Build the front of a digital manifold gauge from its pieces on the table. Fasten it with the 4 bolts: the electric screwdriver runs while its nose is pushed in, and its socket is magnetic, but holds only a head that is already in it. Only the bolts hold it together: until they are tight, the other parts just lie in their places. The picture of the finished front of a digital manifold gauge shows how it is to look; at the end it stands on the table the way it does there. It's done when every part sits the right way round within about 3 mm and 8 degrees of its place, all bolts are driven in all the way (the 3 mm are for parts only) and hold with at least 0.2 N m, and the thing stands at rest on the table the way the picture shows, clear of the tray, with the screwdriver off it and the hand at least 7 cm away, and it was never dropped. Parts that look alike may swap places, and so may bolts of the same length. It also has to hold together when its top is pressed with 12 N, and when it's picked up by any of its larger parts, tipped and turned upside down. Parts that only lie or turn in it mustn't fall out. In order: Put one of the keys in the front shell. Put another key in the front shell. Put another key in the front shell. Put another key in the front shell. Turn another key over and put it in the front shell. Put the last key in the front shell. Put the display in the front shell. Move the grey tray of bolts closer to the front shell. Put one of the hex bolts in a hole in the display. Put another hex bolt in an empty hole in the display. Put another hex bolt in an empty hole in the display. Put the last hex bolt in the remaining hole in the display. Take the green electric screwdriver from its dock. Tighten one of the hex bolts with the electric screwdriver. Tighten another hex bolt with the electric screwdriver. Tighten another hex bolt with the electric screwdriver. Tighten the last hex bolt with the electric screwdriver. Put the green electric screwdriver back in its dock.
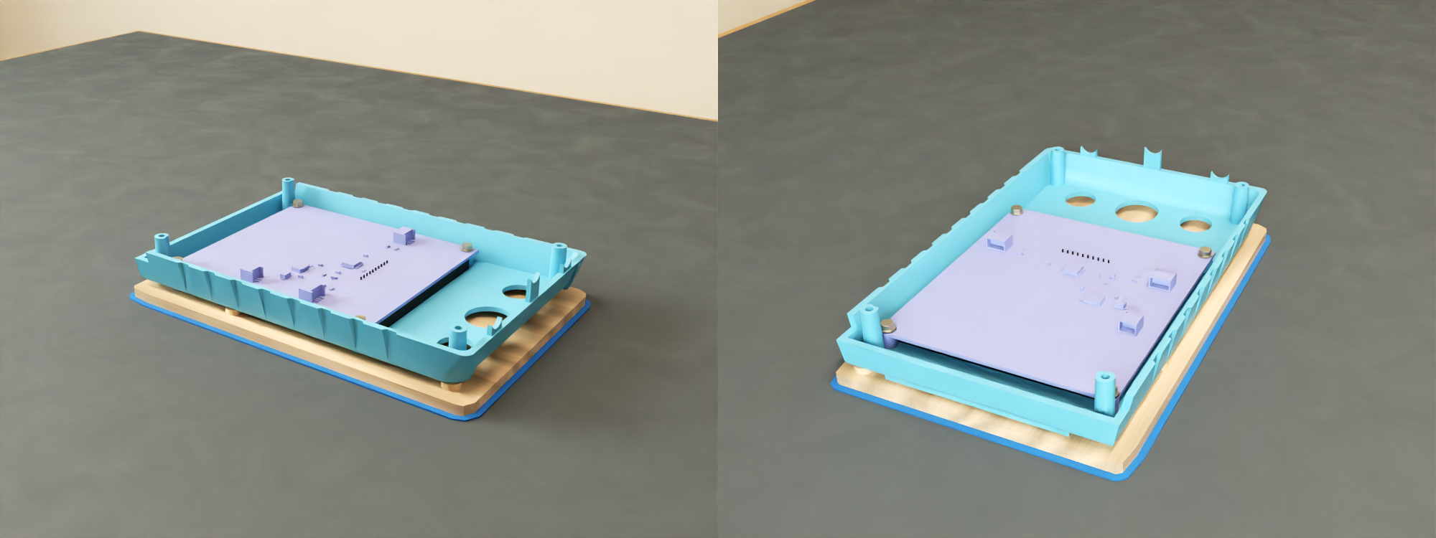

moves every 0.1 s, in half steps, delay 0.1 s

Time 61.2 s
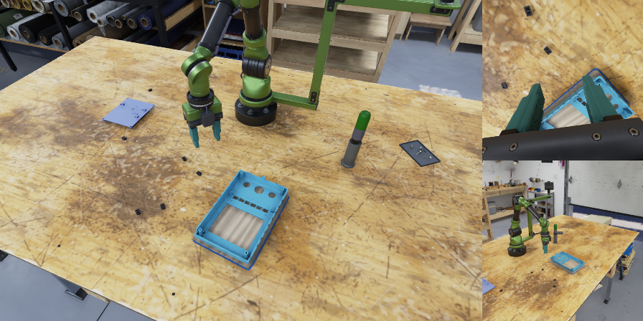C545 R471645405500600501587500549054e501553469

R477584501500462500500
R479584503500462500500
R479582503500464500500
R479580503497466500500
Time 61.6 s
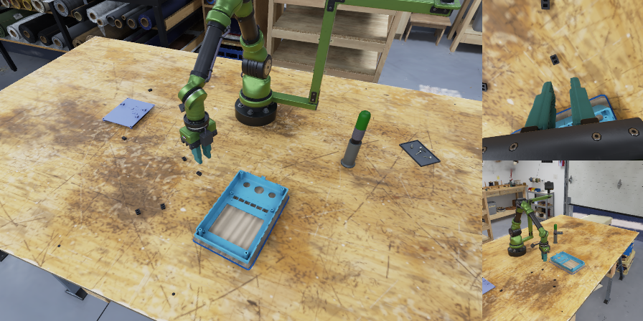C545 R466665405500600501568499574023e493559458

R483564502499474501500
R493544501500486500500
R499522499
hold
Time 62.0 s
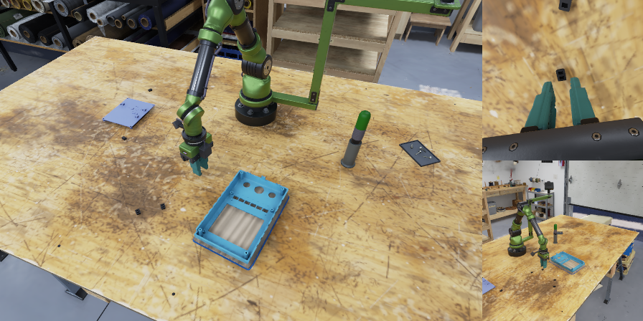C545 R463676406501600501558499582023e489562454

hold
hold
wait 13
R500506500
R500512500
